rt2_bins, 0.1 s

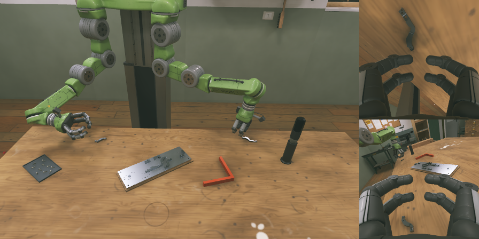R 479 -46 132, -9 99 -12, 97 5 -25, 18, tips 18 -17 131, 18 17 131, -18 17 131, -18 -17 131. L 193 618 43, -4 -10 -99, 93 -36 0, 20, tips 18 18 130, 18 -18 131, -18 -18 131, -18 18 131. Base. Camera 1163 556 717, -81 -21 -55, -26 96 1

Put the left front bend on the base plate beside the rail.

0 128 128 128 128 128 128 218 128 128 128 128 128 128 128 128 128 128 128 128 125 132 124 128 128 130 213 128 128 128 128 128 128 128 128 128 128 128 128 128 128 128
